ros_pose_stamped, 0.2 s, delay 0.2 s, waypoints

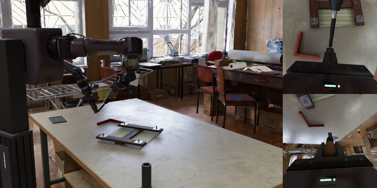R 496 -116 234, 0 71 -71, -100 0 0, 34. L 495 19 115, 0 -51 -86, -100 -1 0, 2. Base. Camera -931 -1360 651, 80 57 -21, 58 -82 0
right_pose: {position: {x: 0.4960, y: -0.1164, z: 0.2339}, orientation: {x: -0.655, y: 0.652, z: 0.271, w: 0.270}}
right_gripper: {position: 0.0342}
left_pose: {position: {x: 0.4955, y: 0.0192, z: 0.1152}, orientation: {x: 0.685, y: -0.679, z: 0.187, w: 0.187}}
left_gripper: {position: 0.0016}
base: {forward: 0.0000, left: 0.0000, turn_left: 0.000}

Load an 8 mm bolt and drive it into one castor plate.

right_pose: {position: {x: 0.4963, y: -0.1155, z: 0.2343}, orientation: {x: -0.655, y: 0.651, z: 0.272, w: 0.268}}
right_gripper: {position: 0.0007}
left_pose: {position: {x: 0.4938, y: 0.0181, z: 0.1152}, orientation: {x: 0.685, y: -0.678, z: 0.189, w: 0.187}}
left_gripper: {position: 0.0000}
base: {forward: -0.0001, left: -0.0002, turn_left: 0.000}
